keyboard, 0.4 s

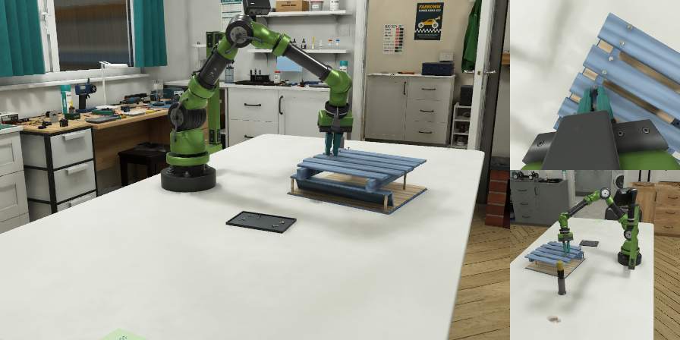R 231 317 1528, -3 95 33, 100 2 5, 12. Camera 430, 0 24 97, 100 0 0

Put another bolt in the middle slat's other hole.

> a12 r24 s55 k1 e13 j11
